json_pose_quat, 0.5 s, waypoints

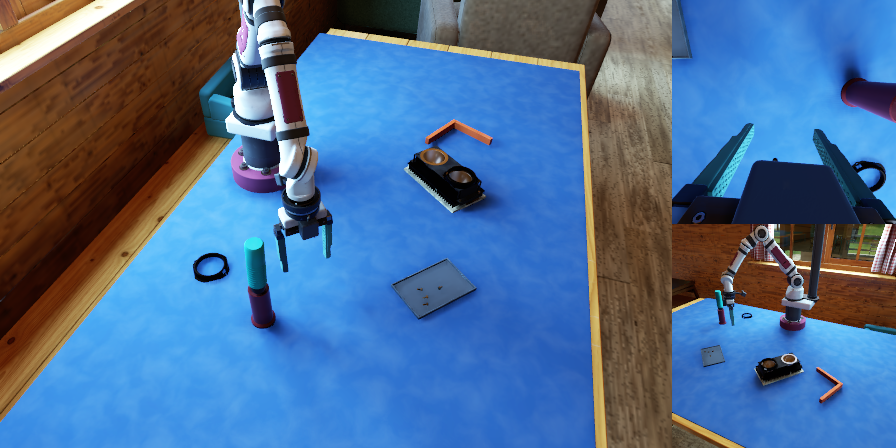R 228 -301 67, 1 1 -100, -75 -67 -1, 79. Camera 486 -901 814, -22 67 -71, 95 31 0
{"arm": {"position": [0.228, -0.301, 0.067], "rotation": [0.005, -0.912, 0.409, -0.003], "gripper": 0.079}}

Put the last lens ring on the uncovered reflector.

{"arm": {"position": [0.028, -0.337, 0.049], "rotation": [0.000, -0.896, 0.445, 0.001]}}
